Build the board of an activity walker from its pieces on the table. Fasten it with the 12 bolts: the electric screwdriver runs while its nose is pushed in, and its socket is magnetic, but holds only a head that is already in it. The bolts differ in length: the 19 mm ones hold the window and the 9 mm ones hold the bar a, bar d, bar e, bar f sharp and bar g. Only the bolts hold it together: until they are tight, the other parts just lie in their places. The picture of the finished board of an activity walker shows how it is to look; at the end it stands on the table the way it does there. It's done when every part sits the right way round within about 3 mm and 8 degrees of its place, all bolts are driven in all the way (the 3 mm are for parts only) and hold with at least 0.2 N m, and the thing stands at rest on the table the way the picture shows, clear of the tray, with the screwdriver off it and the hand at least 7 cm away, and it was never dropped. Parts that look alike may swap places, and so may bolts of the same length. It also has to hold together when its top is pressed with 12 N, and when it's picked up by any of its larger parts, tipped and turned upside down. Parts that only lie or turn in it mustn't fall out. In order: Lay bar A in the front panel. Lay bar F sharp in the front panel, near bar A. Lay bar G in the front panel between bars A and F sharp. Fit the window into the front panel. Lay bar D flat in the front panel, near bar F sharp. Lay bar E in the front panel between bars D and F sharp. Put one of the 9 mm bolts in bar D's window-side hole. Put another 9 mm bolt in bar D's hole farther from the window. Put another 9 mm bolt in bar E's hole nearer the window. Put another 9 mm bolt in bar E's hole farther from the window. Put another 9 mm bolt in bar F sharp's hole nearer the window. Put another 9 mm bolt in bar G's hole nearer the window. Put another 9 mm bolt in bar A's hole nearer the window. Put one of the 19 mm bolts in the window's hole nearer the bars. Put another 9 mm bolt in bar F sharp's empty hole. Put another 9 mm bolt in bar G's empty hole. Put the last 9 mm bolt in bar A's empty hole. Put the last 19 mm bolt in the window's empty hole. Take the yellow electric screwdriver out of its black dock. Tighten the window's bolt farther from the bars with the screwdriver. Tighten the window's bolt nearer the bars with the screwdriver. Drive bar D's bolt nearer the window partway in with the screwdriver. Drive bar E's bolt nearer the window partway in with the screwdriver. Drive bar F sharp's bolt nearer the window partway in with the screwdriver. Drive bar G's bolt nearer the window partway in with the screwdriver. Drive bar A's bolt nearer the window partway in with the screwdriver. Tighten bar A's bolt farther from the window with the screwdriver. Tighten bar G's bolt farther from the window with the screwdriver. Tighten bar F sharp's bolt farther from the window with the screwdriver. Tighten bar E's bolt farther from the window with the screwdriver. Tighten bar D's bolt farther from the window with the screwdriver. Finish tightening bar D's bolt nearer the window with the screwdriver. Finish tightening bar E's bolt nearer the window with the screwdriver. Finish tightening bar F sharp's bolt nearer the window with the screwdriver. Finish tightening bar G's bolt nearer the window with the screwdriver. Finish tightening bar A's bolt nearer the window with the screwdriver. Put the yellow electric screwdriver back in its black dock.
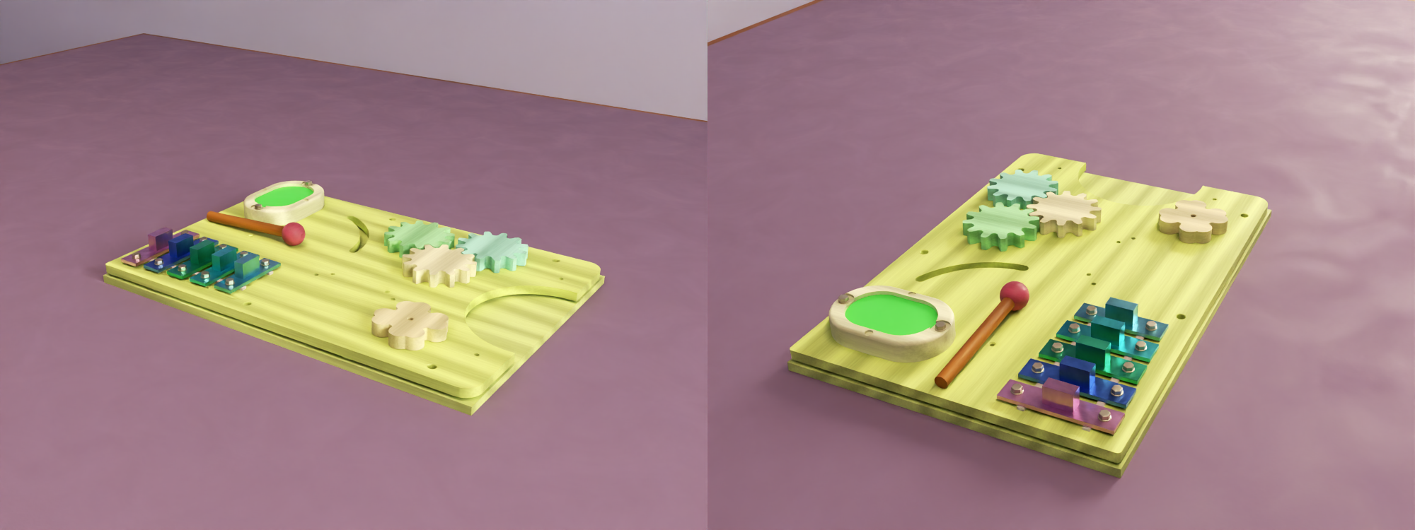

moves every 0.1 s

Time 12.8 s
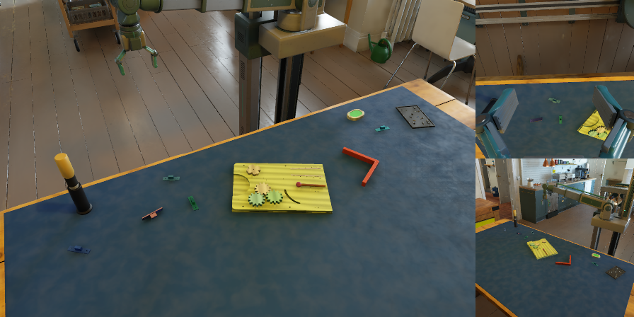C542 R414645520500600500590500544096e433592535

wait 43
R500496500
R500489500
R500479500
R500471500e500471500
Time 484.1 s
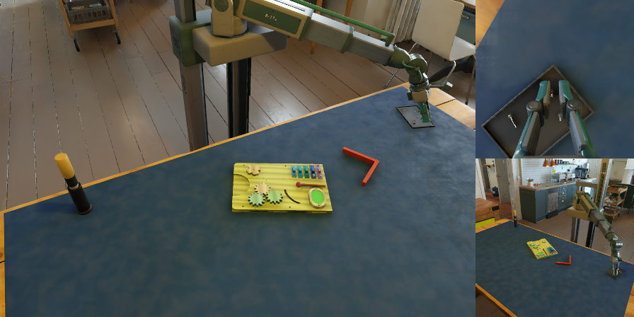C542 R685709539542587474449500414011e638653560

R497501504489500481504
R496500504488500480500
R496501504488500480505
R496501504488500480500
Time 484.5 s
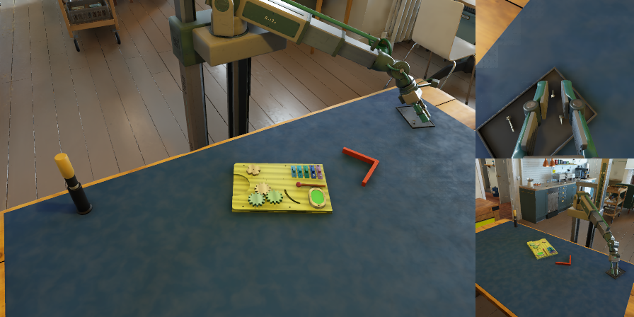C542 R684709540560571463448499414022e627661566

R496501504488500480500
R496501505490500482500
R497500504492500485500
R499500503495500490500
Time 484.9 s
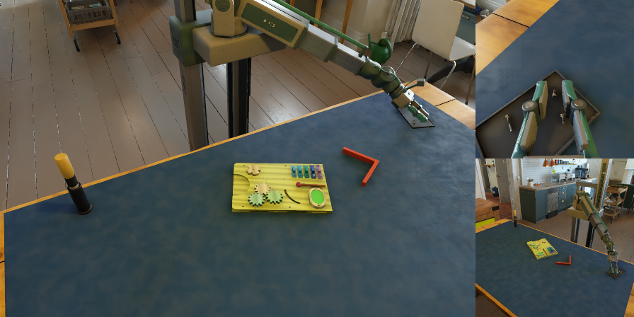C542 R683710541573551455448500415020e619670572

hold
R500500500499500498505
hold
hold
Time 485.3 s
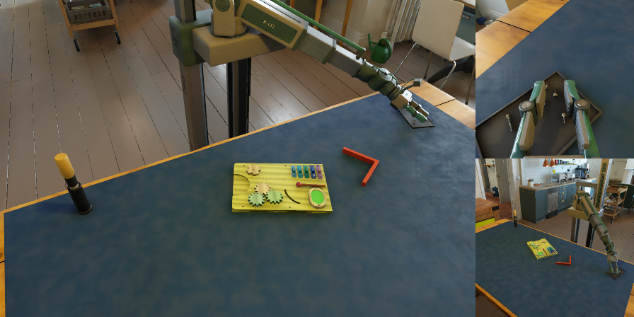C542 R683710542576547454448500414025e618673572

R500500500500500500497
hold
hold
R500500500500500500507
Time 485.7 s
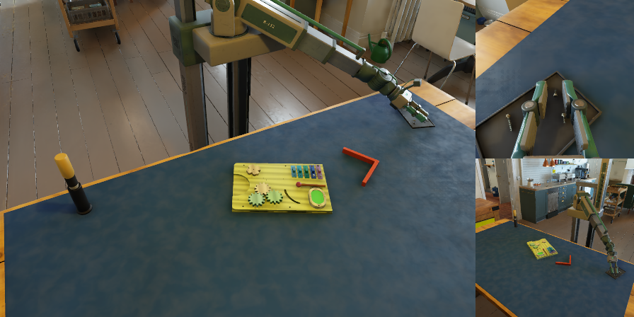C542 R683710542576547454448500414022e618673572

hold
hold
hold
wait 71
R500500500500500500488
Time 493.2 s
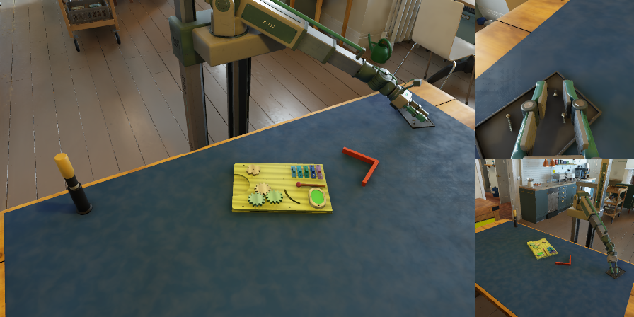C542 R683710542576547454448500414022e618673572

R501499499
hold
hold
hold
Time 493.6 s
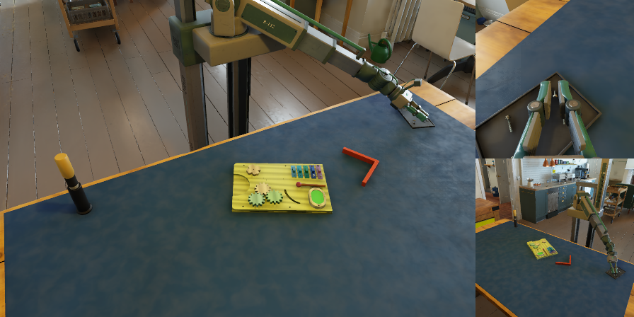C542 R683710541576547454448500414010e618672572

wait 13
R501501500
R501503500
R501504500
R500505499
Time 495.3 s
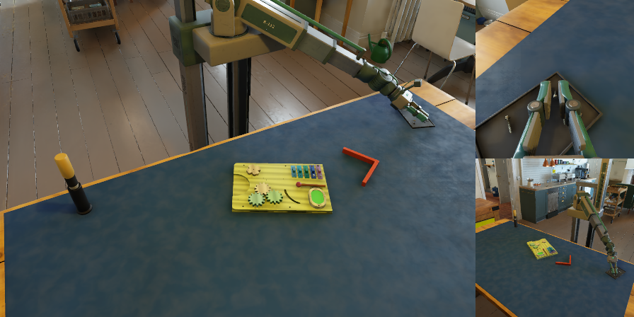C542 R683710541576547454448500414010e619673572

R500505499
R501505499
R501505500
R501505500
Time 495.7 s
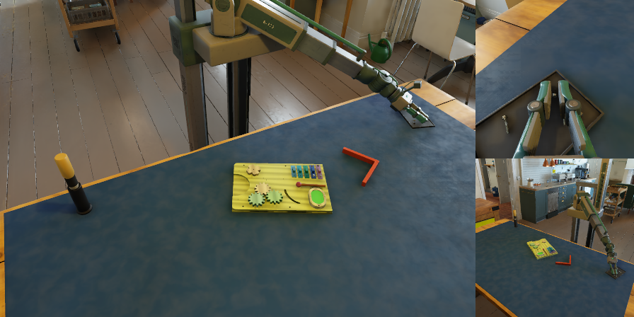C542 R684712541576547454448500414010e619675572

R500504500500500500497
hold
R500502500500500500497
R500502500500500500497
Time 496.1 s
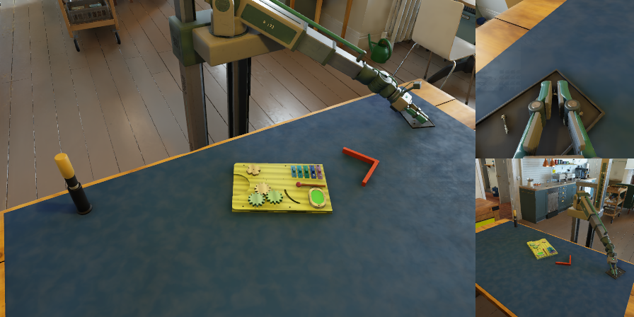C542 R684712541576546454448500414007e619675572

R500501500
hold
hold
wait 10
R500499501
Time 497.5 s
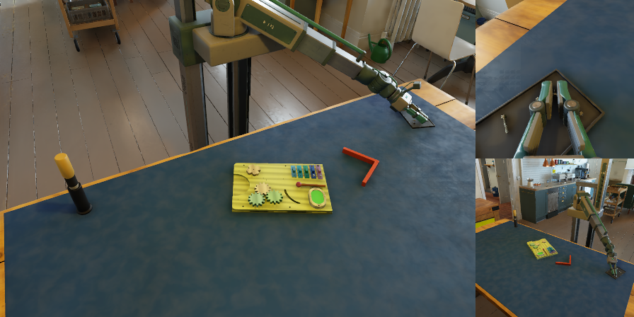C542 R684712541576546454448500414007e619675572

R500495501
R498490499501500501500
R494486495501501502500
R487483490502503504500
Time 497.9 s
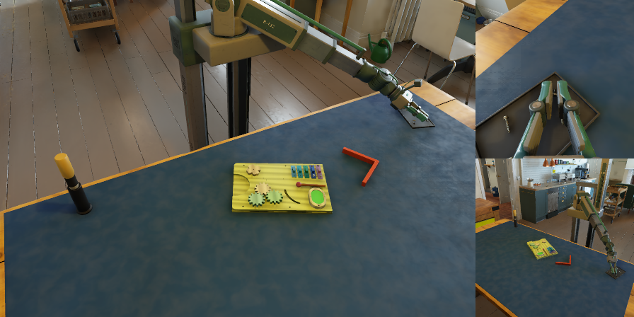C542 R683709540575548454448500415007e618672572

R478482483503506506500
R467484476505508508500
R457489469507510510500
R450493465509512512500
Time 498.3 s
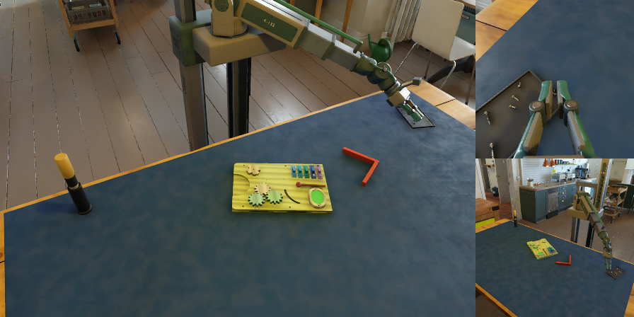C542 R671704532565557451440500420007e613663567

R446496464510513513500
R444498464511514513500
R443498464512514512500
R442499463512514512500
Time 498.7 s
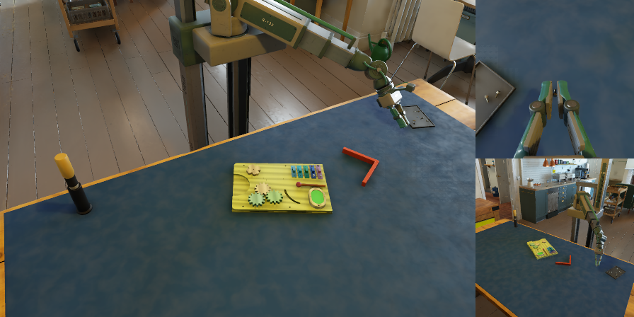C542 R652703520548572450428500431007e604655558

R442499462513514511500
R442498462513514511500
R442497462513514511500
R442497462513514510500
